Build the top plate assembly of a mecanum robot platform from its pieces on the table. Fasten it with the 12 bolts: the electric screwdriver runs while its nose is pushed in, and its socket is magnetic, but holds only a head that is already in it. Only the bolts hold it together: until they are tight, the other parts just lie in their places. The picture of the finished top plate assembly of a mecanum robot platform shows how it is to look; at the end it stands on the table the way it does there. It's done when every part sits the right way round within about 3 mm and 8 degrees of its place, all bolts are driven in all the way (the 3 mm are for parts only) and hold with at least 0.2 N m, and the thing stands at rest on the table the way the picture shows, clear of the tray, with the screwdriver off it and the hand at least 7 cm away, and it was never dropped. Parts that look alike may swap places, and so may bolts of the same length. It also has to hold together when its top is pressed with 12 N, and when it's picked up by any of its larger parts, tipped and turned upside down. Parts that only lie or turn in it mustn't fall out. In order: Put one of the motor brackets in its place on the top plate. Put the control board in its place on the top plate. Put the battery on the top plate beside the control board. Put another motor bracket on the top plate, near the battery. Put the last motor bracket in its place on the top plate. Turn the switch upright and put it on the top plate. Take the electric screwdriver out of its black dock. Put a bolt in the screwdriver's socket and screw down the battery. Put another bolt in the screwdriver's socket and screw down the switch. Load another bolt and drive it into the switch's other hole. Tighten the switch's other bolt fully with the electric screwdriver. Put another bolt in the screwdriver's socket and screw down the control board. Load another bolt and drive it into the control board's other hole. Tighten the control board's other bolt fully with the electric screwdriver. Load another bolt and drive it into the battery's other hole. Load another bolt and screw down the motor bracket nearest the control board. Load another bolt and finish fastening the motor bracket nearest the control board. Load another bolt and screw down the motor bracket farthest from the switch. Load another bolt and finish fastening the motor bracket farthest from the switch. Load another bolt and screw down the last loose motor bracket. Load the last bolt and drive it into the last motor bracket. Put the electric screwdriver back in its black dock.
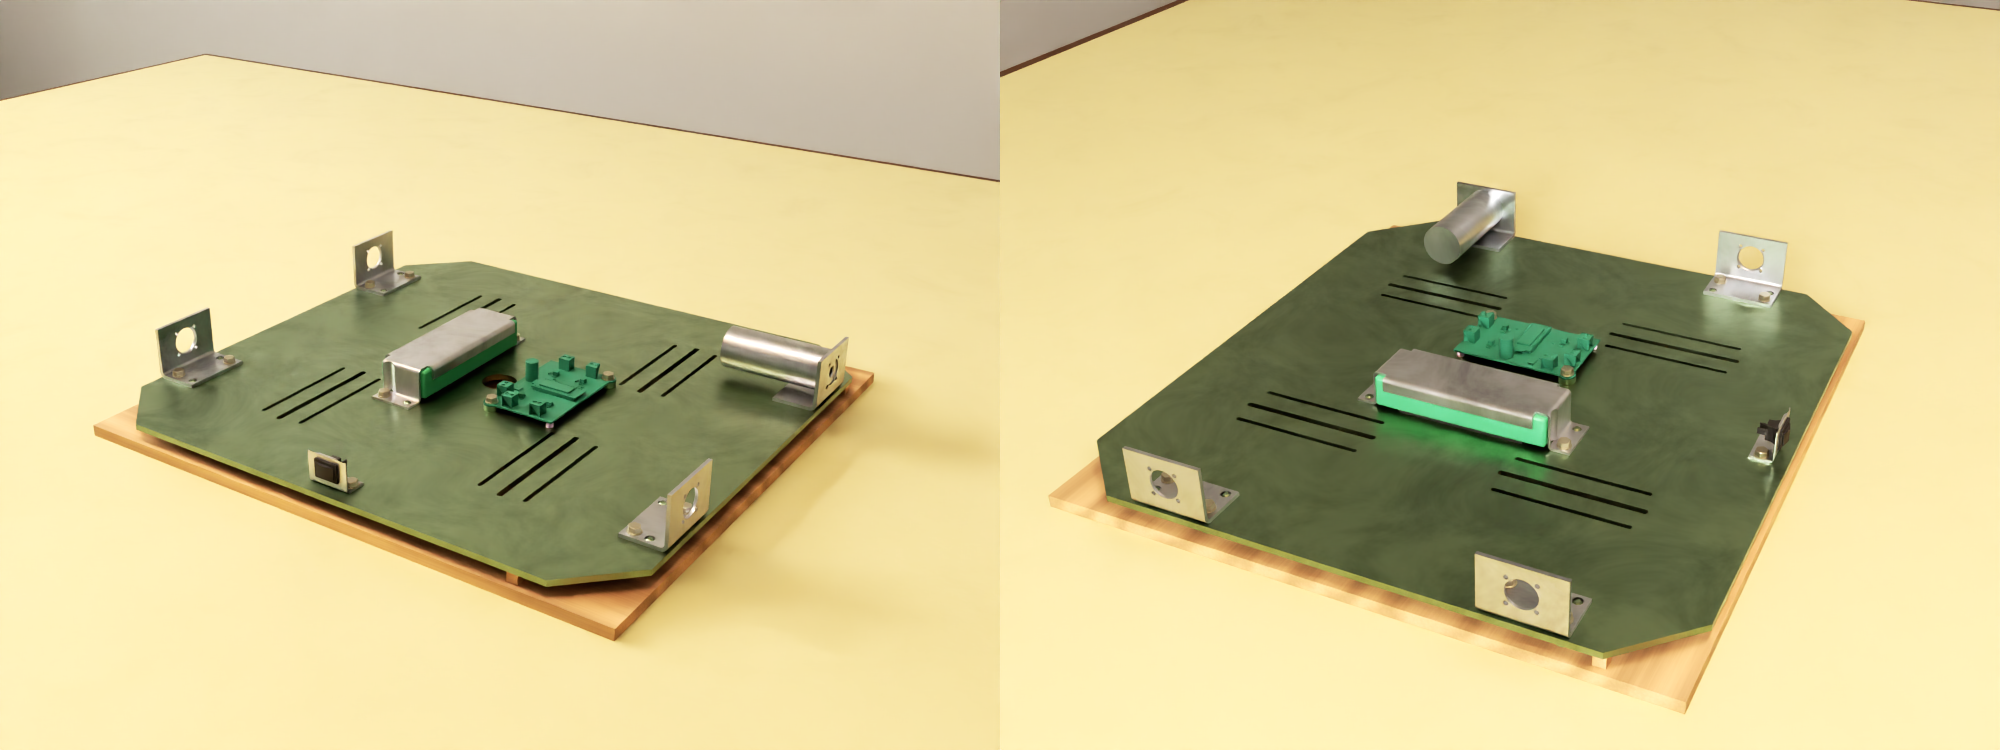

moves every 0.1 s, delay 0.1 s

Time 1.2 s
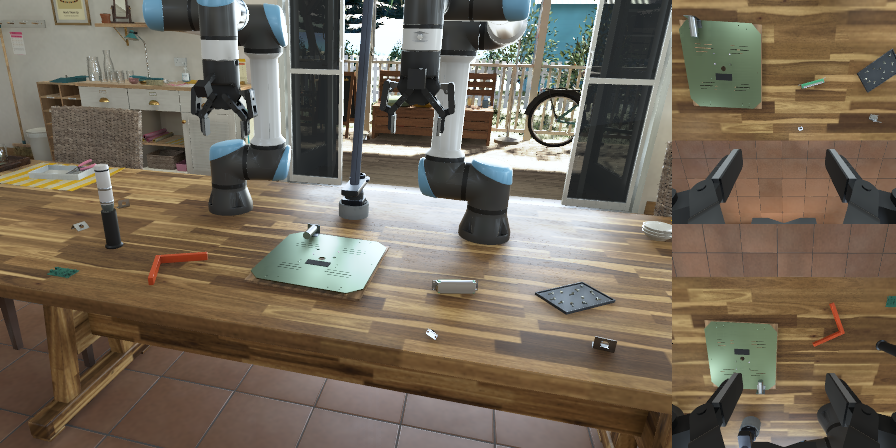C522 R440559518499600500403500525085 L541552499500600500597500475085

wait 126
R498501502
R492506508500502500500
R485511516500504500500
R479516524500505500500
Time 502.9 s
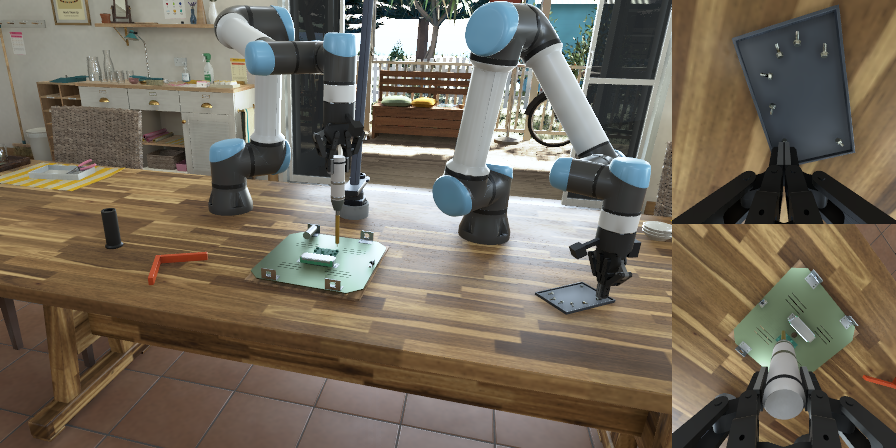C522 R502583543499600499412499452035 L654642498500600500487500599000

L496501503
L496501504
L495502504
L496502503
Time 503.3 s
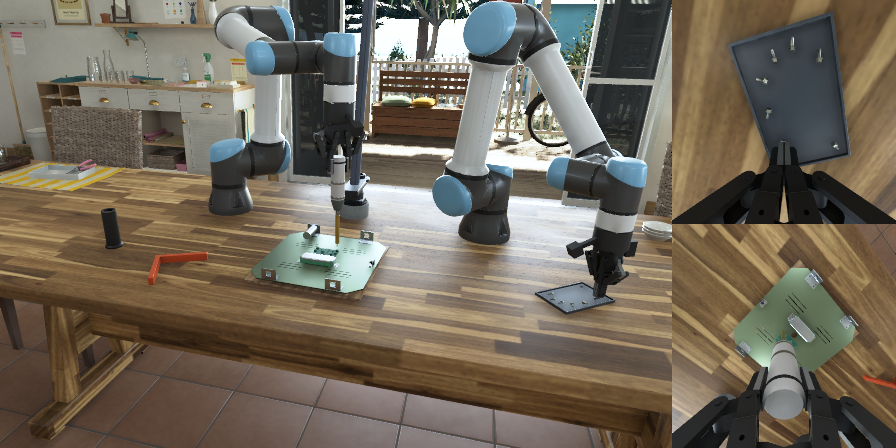C522 R502583543499600499412499452035 L652642499500600500487500599000

L500500500
hold
hold
hold
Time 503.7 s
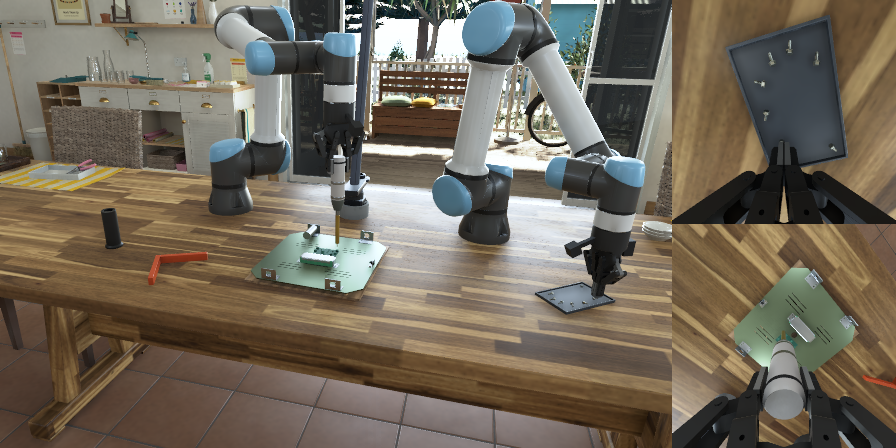C522 R502583543499600499412499452035 L652642500500600500487500599000

hold
hold
hold
L499501501
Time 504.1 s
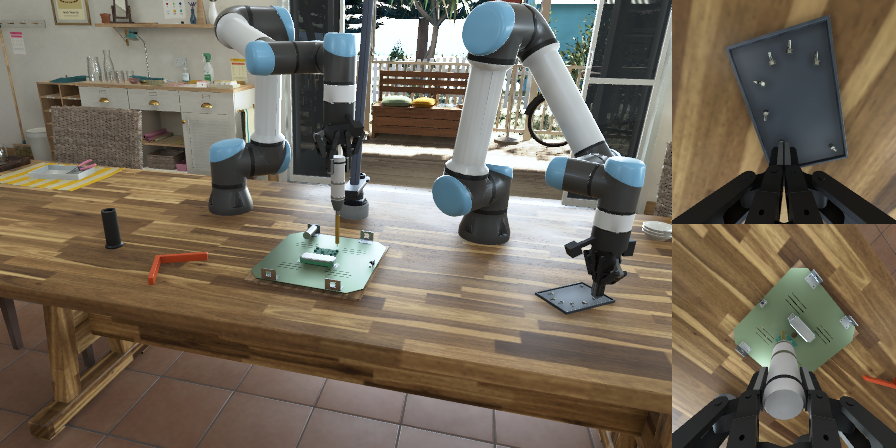C522 R502583543499600499412499452035 L652642500500600500487500599000

L497501502
L496501502
L496501503
hold
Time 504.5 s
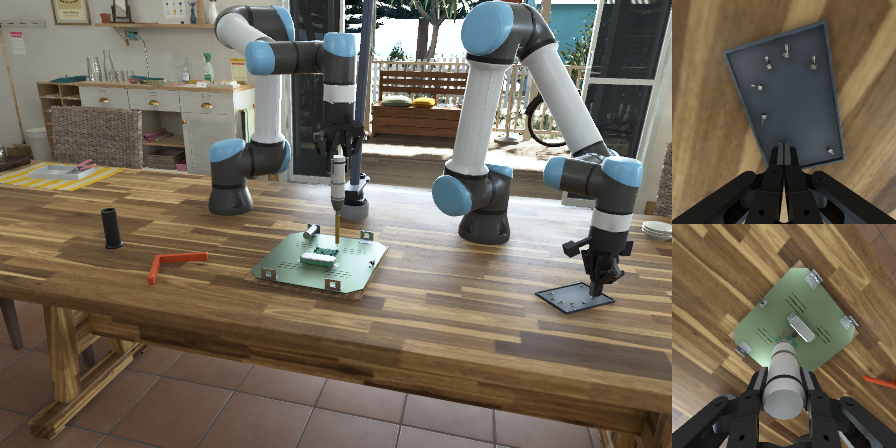C522 R502583543499600499412499452035 L651642500500600500487500599000

hold
L500500499
L501497499500500500514
L503492499500501500510
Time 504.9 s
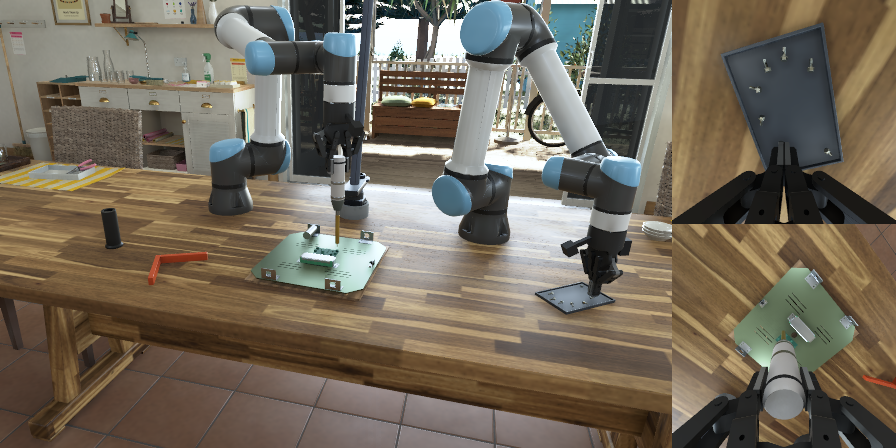C522 R502583543499600499412499452035 L650642501500600500487500599000

L505488499500503500500
L506490499500505500500
L507495499500506500500
L506498499500505500500
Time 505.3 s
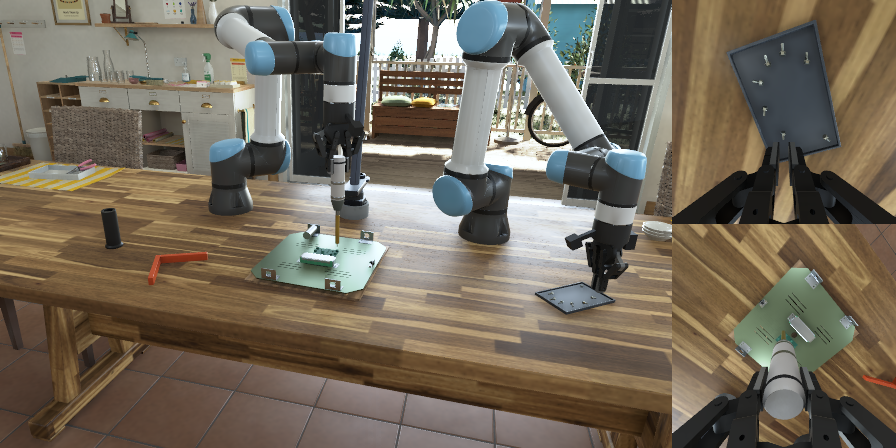C522 R502583543499600499412499452035 L653638500500600500492500600010

L504499498500503500500
L502499499
L501499500500501500500
hold
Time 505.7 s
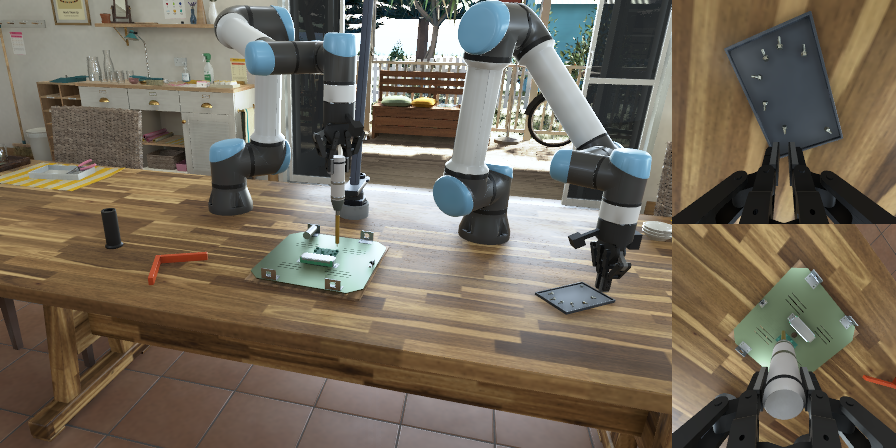C522 R502583543499600499412499452035 L654638500500600500496500600010

hold
hold
hold
hold
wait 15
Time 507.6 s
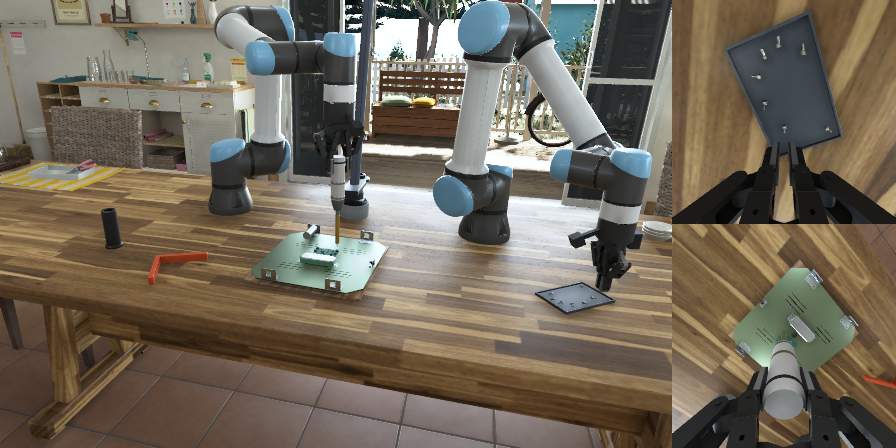C522 R502583543499600499412499452035 L654637500500600500497500600010

hold
hold
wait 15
L500500500500500500503
R498502503 L500503500500498500500
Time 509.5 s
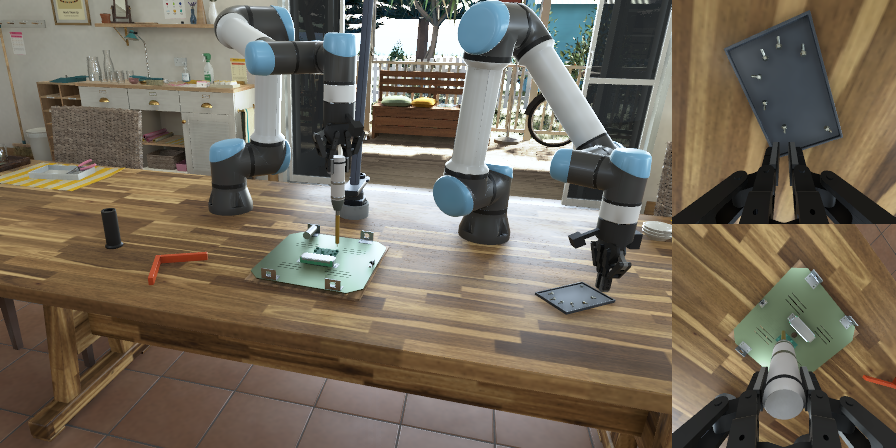C522 R502583543499600499412499452035 L654637500500600500497500600010

R495507506 L499506501500495500500
R495510505 L498509502500493500495
R497510503 L497509501500493500500
R499508501 L498507500500495500500
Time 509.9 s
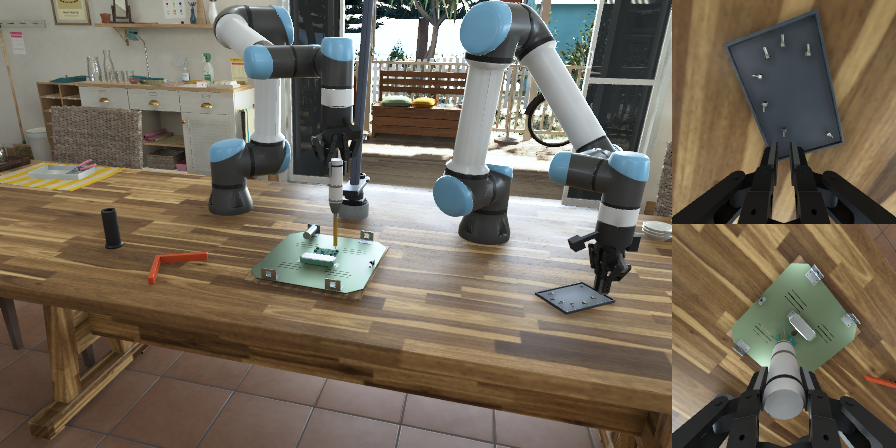C522 R500586544499600499412499452035 L654640500500600500490500600012

R500506500 L499505500
R500505500 L499504500
R500503500 L499504500
R500502500 L499504500
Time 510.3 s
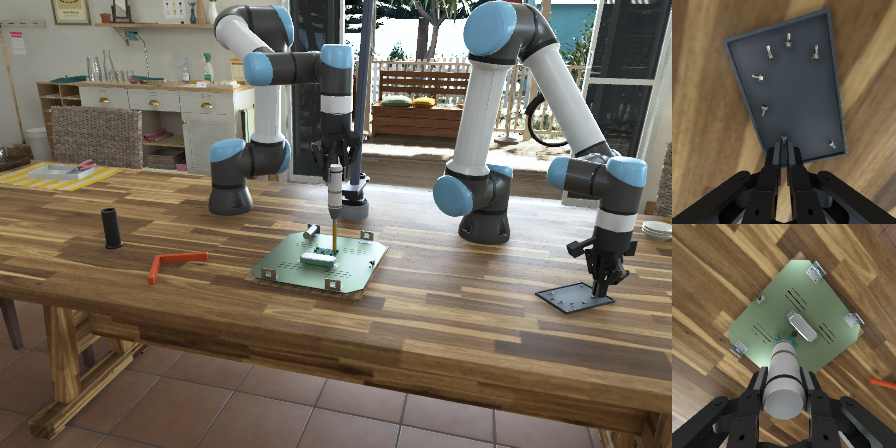C522 R500589545499600500412499452035 L653642500500600500486500599005

R500502500 L499504500
R499502500 L499503500
R499501500
R500500501
